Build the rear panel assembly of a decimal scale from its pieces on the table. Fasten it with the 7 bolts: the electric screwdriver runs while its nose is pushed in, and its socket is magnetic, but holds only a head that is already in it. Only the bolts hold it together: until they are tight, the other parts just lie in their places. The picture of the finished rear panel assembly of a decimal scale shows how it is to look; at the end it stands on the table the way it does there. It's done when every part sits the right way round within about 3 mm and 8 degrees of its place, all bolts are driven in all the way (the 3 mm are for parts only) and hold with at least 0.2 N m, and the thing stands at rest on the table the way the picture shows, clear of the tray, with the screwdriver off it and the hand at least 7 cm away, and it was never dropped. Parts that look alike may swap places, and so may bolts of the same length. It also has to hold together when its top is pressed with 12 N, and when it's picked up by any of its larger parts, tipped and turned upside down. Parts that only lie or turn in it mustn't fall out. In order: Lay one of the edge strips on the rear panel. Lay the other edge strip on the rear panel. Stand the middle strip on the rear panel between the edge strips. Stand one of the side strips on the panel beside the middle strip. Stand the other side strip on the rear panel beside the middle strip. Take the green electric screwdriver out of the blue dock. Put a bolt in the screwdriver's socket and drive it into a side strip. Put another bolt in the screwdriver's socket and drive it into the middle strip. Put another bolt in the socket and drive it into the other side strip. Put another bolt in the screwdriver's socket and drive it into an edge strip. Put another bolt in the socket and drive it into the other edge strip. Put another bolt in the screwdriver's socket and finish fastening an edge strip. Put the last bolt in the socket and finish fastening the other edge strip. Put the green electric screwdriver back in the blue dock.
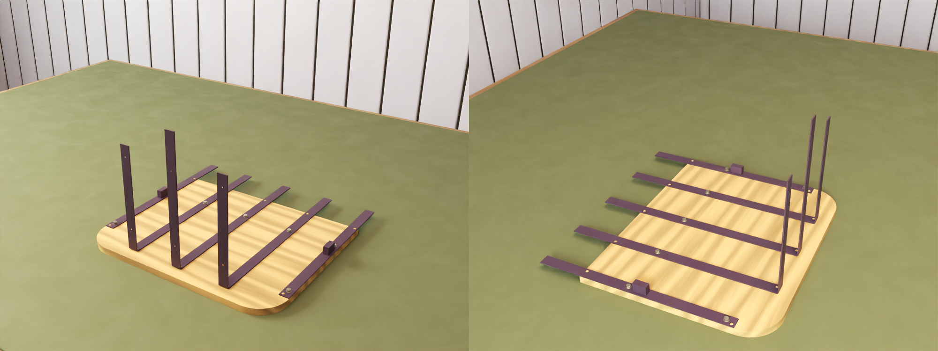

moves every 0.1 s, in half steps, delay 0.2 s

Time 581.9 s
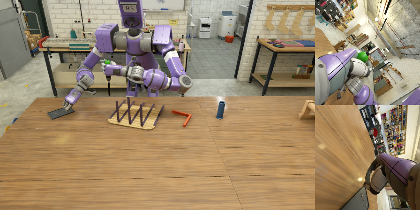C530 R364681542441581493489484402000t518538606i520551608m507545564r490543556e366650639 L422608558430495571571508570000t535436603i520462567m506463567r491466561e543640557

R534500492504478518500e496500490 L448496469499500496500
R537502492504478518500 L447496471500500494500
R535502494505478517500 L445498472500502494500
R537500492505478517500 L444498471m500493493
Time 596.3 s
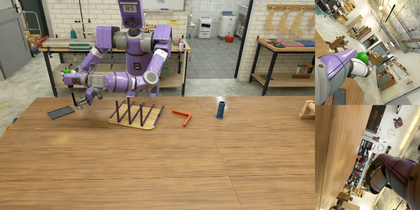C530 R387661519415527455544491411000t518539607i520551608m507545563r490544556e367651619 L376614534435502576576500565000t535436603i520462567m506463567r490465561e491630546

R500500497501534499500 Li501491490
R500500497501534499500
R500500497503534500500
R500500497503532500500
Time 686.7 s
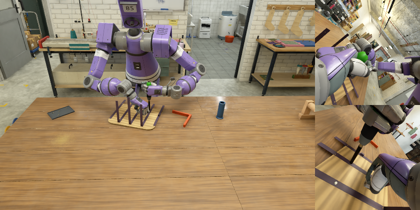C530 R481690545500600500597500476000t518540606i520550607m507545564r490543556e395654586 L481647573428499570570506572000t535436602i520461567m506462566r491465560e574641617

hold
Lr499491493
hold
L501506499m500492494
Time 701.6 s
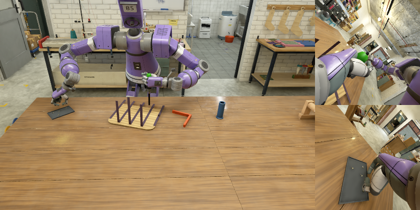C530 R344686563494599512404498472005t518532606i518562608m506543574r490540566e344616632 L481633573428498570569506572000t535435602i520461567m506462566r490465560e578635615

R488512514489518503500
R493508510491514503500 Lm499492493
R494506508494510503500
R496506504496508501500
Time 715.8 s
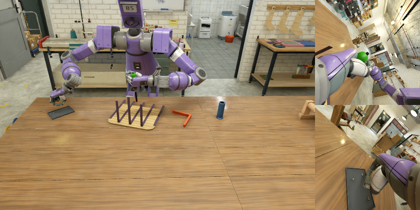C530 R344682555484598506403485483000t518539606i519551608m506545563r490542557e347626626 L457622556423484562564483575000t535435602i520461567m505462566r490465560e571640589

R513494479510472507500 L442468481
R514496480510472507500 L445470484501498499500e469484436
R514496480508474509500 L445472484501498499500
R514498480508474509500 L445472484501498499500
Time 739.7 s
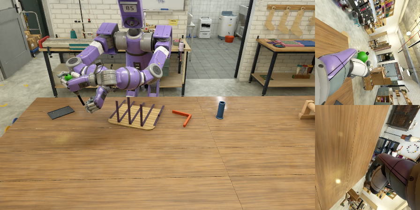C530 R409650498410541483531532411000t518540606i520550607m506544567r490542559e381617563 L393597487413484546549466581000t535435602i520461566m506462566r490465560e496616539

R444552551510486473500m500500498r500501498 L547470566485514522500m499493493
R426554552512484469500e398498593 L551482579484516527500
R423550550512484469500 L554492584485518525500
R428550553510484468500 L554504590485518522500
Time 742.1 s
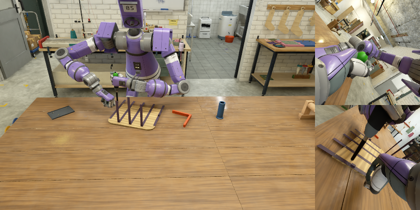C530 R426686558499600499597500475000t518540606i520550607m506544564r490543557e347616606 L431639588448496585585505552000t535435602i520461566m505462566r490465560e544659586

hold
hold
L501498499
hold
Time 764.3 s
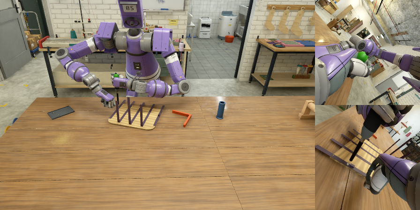C530 R426684556502600497595497470000t518538606i519554607m506544567r490542560e347617606 L432637588449498586586506551000t535435602i520461566m506462566r490465560e545659586

R475490460489534486500r500499504 L500490500
R475494460487534487500
R477498461487532487500
R477500461486534486500
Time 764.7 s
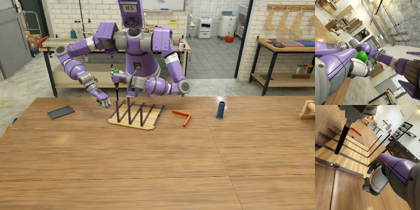C530 R421680547511599488585485449005t518532607i518562608m506543574r490541566e345614612 L431632588449497586586506552000t535435602i520461566m506462566r491465560e545657582

R475504460488534484500 Li501492491
R474504461489534486500
R474504464489534488500
R469504466489536488500
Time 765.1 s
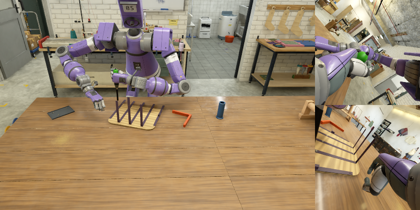C530 R416680538517596476568471433005t518532607i518562608m506543574r490540566e344616616 L432632588449497586585506552000t535435602i520461566m506462566r491465560e545657583

R464504468489536488500
R458502471490536490500
R452502474493536490500
R445500478494538491500
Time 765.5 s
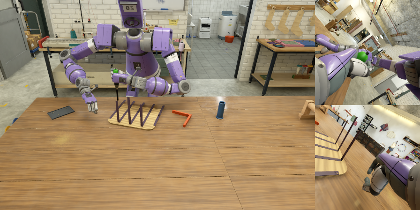C530 R410681531517592465546461420005t518532607i518562608m506543574r490540566e346623623 L432632588449497586585506552000t535435602i520461566m506462566r491465560e545657583

R439498483496538493500
R432498490497538494500
R425496494500540497500
R414494500504540499500e502500528
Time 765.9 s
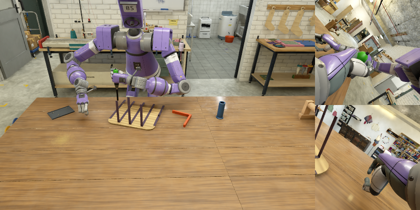C530 R397680526513590458521456413005t518532607i518562608m506543574r490540566e350631631 L432632588449497586585506552000t535435602i520461566m506462566r491465560e545657583

R409490507507538499500 Lr499491494
R404490515508538500500 Lm499492494
R403492524510536502500
R405494528513536502500
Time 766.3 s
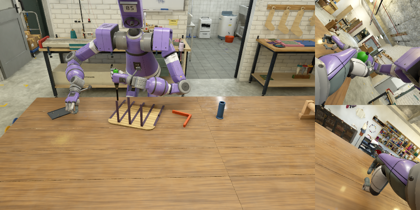C530 R378679527503591459494459409005t518532607i518562608m506543574r490540566e351631637 L432632588449497586585506552000t535435602i520461566m506462566r490465560e545657583

R412498530514536500500e486468514
R423502530513536499500 Lm500492494
R432504530513538499500 Lr499491493
R441508532511536497500e500494506
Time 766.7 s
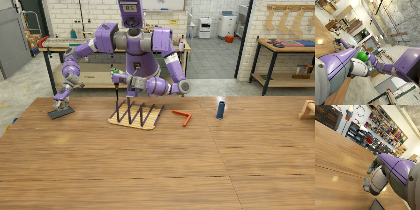C530 R358678533493594467470467411005t518532607i518562608m506543574r490540566e348625641 L431632588449497586585506552000t535435602i520461566m505462566r490465560e545658583

R451514533511536497500
R460516533510536496500
R467520535511538495500
R473520535510536493500e507516499
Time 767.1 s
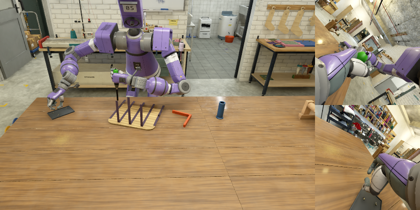C530 R346680540488597478446475420005t518532607i518562608m506543574r490540566e348623643 L432632588449497586585506552000t535435602i520461566m505462566r490465560e545657583

R481522535510536493500 Lm501493493
R487524535510536493500
R491526534510536493500 Li500492492
R495524530509530494500
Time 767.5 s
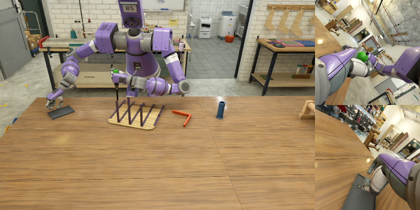C530 R341685548489599488425483436005t518532607i518562608m506543574r490540566e350627644 L431632588449497586585506552000t535435602i520461566m506462566r490465560e545658582

R498520524506524494500
R500514517503518497500
R501510513503512497500
R501506507501506499500 Li501492491
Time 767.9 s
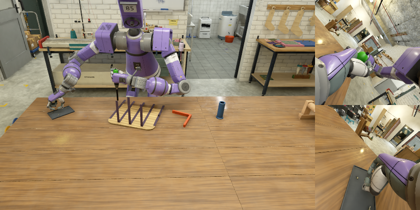C530 R340689554491599495413490452005t518532607i518562608m506543574r490540566e353633643 L431632588449497586585506552000t535435602i520461566m506462566r490465560e545658582

Lm499492494
hold
hold
hold
hold
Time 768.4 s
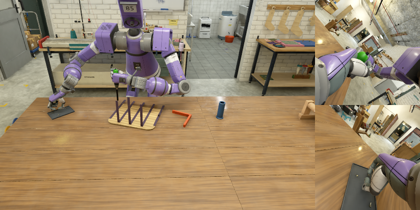C530 R340690556492600496411491456005t518532607i518562608m506543574r490540566e354634643 L431632588449497586585506552000t535435602i520461566m505462566r490465560e545658582

hold
hold
Lm500493493
hold
hold
hold
Lm501492493
hold
Li502492491
hold
hold
Li501492491
hold
Lm499492494
hold
hold
Li500492491
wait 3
Lm500493493
Li501492491
hold
hold
Lr500491494
R504502493
R509506480
R513512471
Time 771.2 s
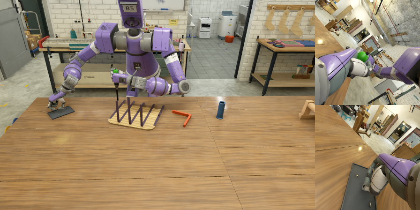C530 R340690556492600496411491456005t518532607i518562608m506543574r490540566e354634643 L431632588449497586585506552000t535435602i520461566m505462566r490465560e545658582

R515516469
R512520478
R506522489
R503518497e503504494 Lr499491493
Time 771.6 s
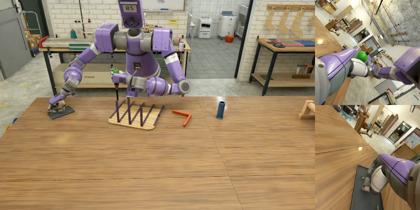C530 R343693550492600496411491456005t518532607i518562608m506543574r490540566e356639638 L431632588449497586585506552000t535435602i520461566m505462566r491465560e545658582

hold
R500502500
Lm501492494
hold
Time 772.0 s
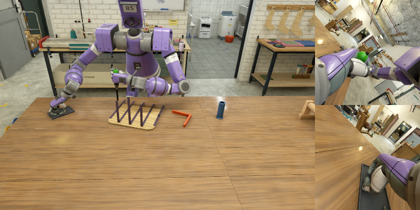C530 R344696549492600496411491456005t518532607i518562608m506543574r490540566e357641637 L431632588449497586585506552000t535435602i520461566m505462566r491465560e545658582

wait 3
Lm500493493
R500502500
R500504500 Lm499493493
R500504500
R500504500
R500506500 Li502492491
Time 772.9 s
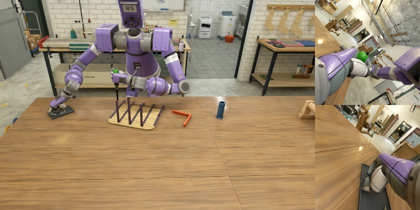C530 R344697549492600496411491456005t518532607i518562608m506543574r490540566e358641637 L432632588449497586585506552000t535435602i520461566m506462566r491465560e545658582

R500500500 Lr499491493
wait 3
Li501492491
hold
Li500492491
hold
Rt499499500
hold
hold
R500502500
R500504500t500505500i500495500 Lm501492494
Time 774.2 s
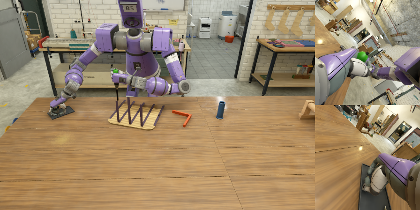C530 R344697549492600496411491456006t517532606i518562608m506543574r490540566e358641637 L432632588449497586585506552000t535435602i520461566m505462566r490465560e545658582

hold
Ri501495500
Ri501495500 Lr499491494
Ri501495500
Rt500501501i500495500
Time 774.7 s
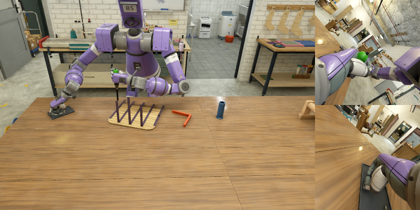C530 R344697549492600496411491456000t517537606i519556608m506543574r490540566e358641637 L432632588449497586585506552000t535435602i520461566m506462566r490465560e545658582

Rt501502501 Lm499492493
Rt501503501
Rt500499500
Rt501501499i501497498m500500499r500500499 Lr499491493
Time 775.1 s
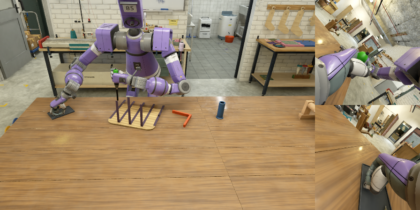C530 R344697549492600496411491456000t517538606i519551608m507543574r490540566e358641637 L432632588449497586585506552000t535435602i520461566m505462566r490465560e545658582

Rt501503498i501495497m500500497r500500497
Rm500500497
Rm500500497r500500497
Rm500500497r500500497
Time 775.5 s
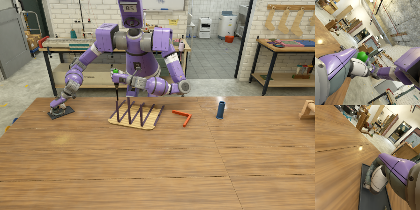C530 R344697549492600496411491456000t518538606i519551608m507543572r490541564e358641637 L432632588449497586585506552000t535435602i520461566m505462566r490465560e545658582

Rm500500497r500500497
Rm500500497r500500497 Li501493490
Rm500500497r500500497
Rm500500497 Lm501493493
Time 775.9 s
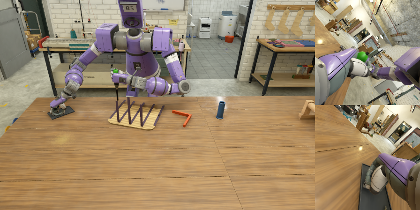C530 R344697549492600496411491456000t518538606i519551608m507543568r490541561e358641637 L432632588449497586585506552000t535435602i520461566m505462566r490465560e545658582

Rr500501498
Rm500501498
hold
R499500501r499501499 Li501492491
R499492501 Lm500492494
R500484500t500504498
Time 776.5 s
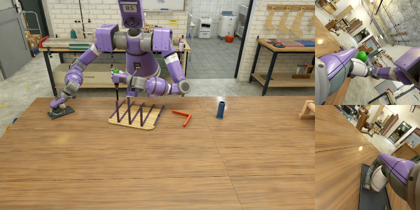C530 R344697549492600496411491456000t518538606i519551608m507544564r490542557e358641637 L432632588449497586585506552000t535435602i520461566m506462566r490465560e545658582

R500480500
R500484500
R500492500
hold
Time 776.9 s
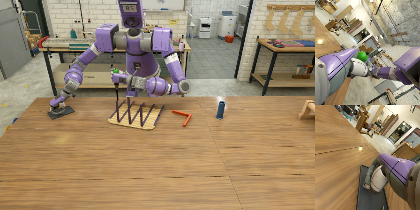C530 R343694549492600496411491456000t518538606i519551608m507544564r489542557e357640637 L432632588449497586585506552000t535435602i520461566m506462566r490465560e545658582

Lm499492493
Lr500491493
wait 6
Lm500492494
hold
Lr499491494
hold
hold
hold
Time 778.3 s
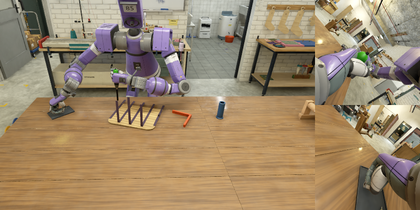C530 R343693549492600496411491456000t518538606i519551608m507544564r489542557e357640637 L431632588449497586585506552000t535435602i520461566m505462566r491465560e545658582

hold
hold
hold
Li501492492
Lm501493493
Lr499491493
Li501492491
hold
hold
hold
Lm499492493
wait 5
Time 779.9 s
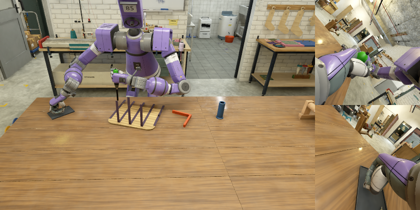C530 R343693549492600496411491456000t518538606i519551608m507544564r489542557e357640637 L431632588449497586585506552000t535435602i520461566m505462566r490465560e545658582

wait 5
Lm500492494
hold
hold
hold
hold
R500496500 L514494500499502504500i500492491
R500490500 L534486501498504510500
R503480500500498503500 L557476501498508516500
R504474501500496503500 L574466501498510521500
R507468502498492507500 L584454494498512527500m501493493
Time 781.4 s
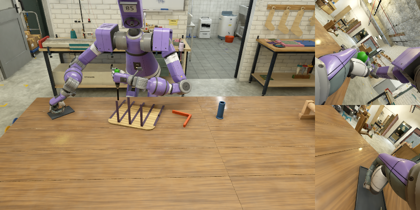C530 R343692549492600496411491456000t518538606i519551608m507544564r489542557e356639637 L435631588450495586586509550000t535435602i520461566m505462566r490465560e547657584

R510466502497486511500 L585446490498514530500i501492491
R514468500497482514500 L568444484501512527500
R516472502497480517500 L548446481502508523500
R516476502495478518500 L530452479503506517500
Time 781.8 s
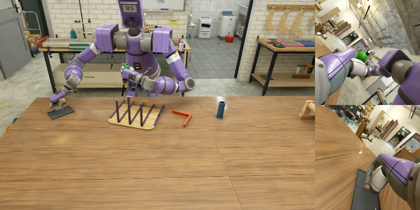C530 R345686549487599494414486451000t518538606i519551608m507544564r489542557e354636639 L452621587458488590586525544000t535435602i520461566m506462566r490465560e554656591

R517480500494478520500e488476514 L516458479503504514500
R517486500494478520500 L503462477503502511500m499493493
R516488502495478518500 L495466477503500509500
R516490502495478518500 L489468477
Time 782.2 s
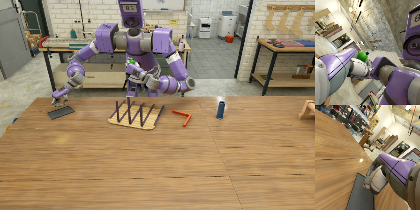C530 R348680549475596488426473439000t518538606i519551608m507544564r489542557e352632642 L460611583464481591584535541000t535435602i520461566m506462566r490465560e553656590

R516490502495478518500 L486472480503498503500
R516492502495478518500 L482474478503498503500
R516494502494478520500 L481474477503496503500i502492491
R514494503494478520500 L478474477503496503500m500492494
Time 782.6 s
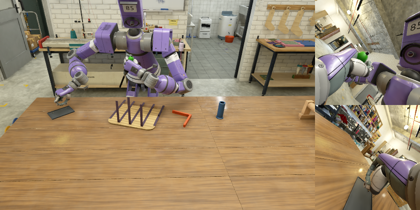C530 R351678549464591479442461429000t517538606i519551608m507544564r489542557e351628645 L458604578464478591582538542000t535435602i520461566m505462566r490465560e548657585

R514494503495478518500 L475474477504496501500
R516496502495478518500e491480506 L473476478503496500500e481494469
R516496502495478521500 L471478478503496500500
R517494500495478521500 L468478475504494499500
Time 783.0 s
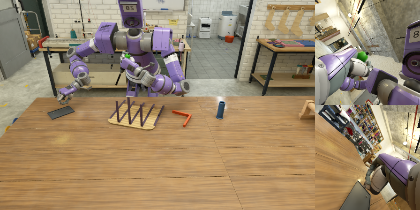C530 R354676549456584470460451422000t517538606i519551608m507544564r489542557e350625647 L453599573463474589581538545000t535435602i521461566m505462566r490465560e543657579

R520494500497478520500 L466478474i501492491
R521496499497478520500t499503498 L465480475501496499500
R523496498497478520500 L462480472503494497500
R525494498495478521500 L459480472501494496500i500492490
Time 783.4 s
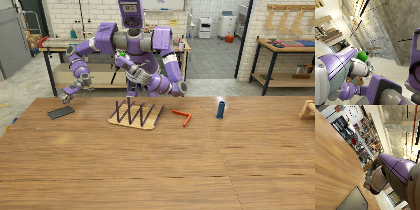C530 R357674549449576460481445419000t517538606i519551608m507544564r489542557e349622648 L446594568460472587580537548000t535435602i521461566m505462566r490465560e538656573

R528494498495480521500 L458484471501494496500
R531494495498482521500 L454486470503494494500
R535492494500480523500t501504499 L448488467502494493500i501492491r499491494
R544490491498482524500 L441490465500492492500e468474458
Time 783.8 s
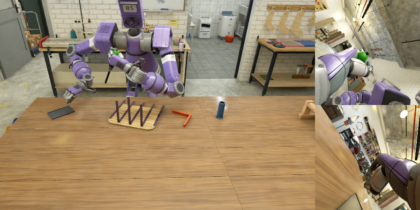C530 R362673548445567449503441419000t517538606i519551608m507544564r489542557e349622649 L438590561456471585579534552000t535435602i520461566m505462566r490465560e531653566

R551492487498484524500 L436494462502492490500
R561492483501486524500 L424502459500492486500
R568490479502490525500i501495497 L414510458499492484500
R575492474504496524500e544574477 L412518457498490480500e455458460
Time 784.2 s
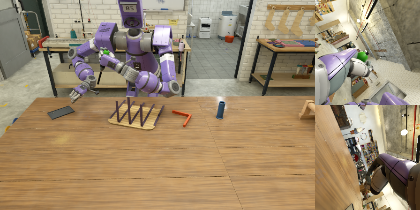C530 R371671546441556442524443421000t517538606i519551608m507544564r489542557e352628649 L425588554451472583578529556000t535435602i520461566m505462566r490465560e523648558

R580492470504500521500 L412526460496490479500
R581492466507504521500 L413534462496492479500
R576494463508506523500 L413540465495492477500e450460474
R569494456509506524500 L417540466495492477500
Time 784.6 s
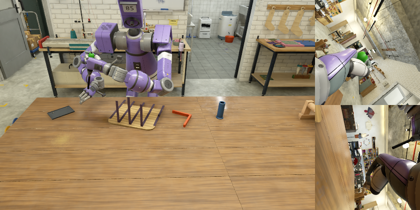C530 R387669540434546441536450421000t517538606i519551608m507544564r489542557e361643645 L406592545444480580578519559000t535435602i520461566m505462566r490465560e512641550

R557494453512506524500 L427540470496492479500
R545496448515506524500 L437538475496494482500m501493493
R528500448517506523500 L449536479497494486500
R514502448517504523500e528512437 L462532484497496489500
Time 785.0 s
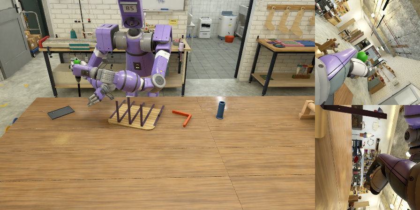C530 R401667531424538448539463416000t517538606i519551608m507544564r489542557e378659633 L388601538438491578578509562000t535435602i520461566m505462566r490465560e500633546

R502502448518502522500 L472530488497496491500e482484495
R492502452518502519500 L482524490497498494500
R487504457517504517500 L489520494499498496500m500492493e497490494
R486504469513502513500 L496512499
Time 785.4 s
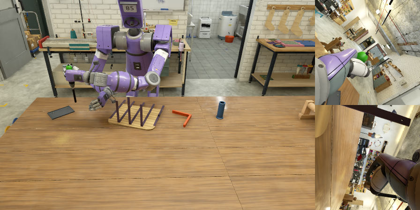C530 R404667520416530455541481411000t517538606i519551608m507544564r489542557e385663619 L379608534436497577577504564000t535435602i520461566m506462566r490465560e493630546

R488504479508500509500 L499508499e506492494
R492502489504500504500 L500504500m499492493
hold
L500500500499500499500
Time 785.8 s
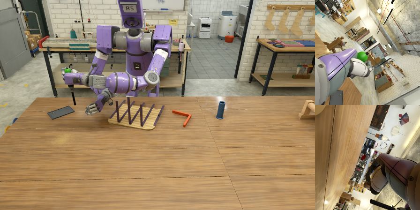C530 R401667513412525459541494409000t517538606i519551608m507544564r489542557e386662612 L378612533435498576576503565000t535435602i520461566m506462566r490465560e493629545

L499500501r500491493
hold
hold
Lm500492494
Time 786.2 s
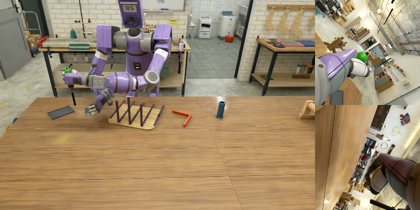C530 R401667513412525459541495409000t517538606i519551608m507544564r489542557e386662611 L378612533435498576576503565000t535435602i520461566m505462566r491465560e493629545

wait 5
Li502492492r499491494
hold
hold
hold
Li501492491
